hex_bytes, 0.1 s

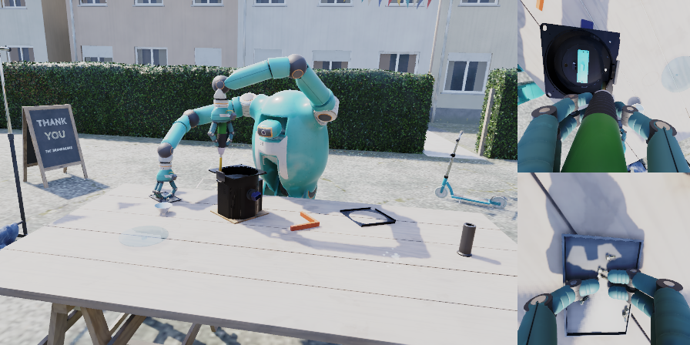R -429 584 1634, 0 100 -9, -63 -8 -77, 10, tips 0 -14 129, 12 13 130, -12 13 131. L -149 273 1467, -1 100 0, -72 -1 -70, 26, tips 0 21 144, 12 -23 146, -12 -22 146. Base. Camera 587, 1 26 97, 100 -3 0

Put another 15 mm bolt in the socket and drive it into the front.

8007FF809800800800EFC80081E7F48008008008007F37FA7FC7FF816800800800E90800800800800800800800800800800800800
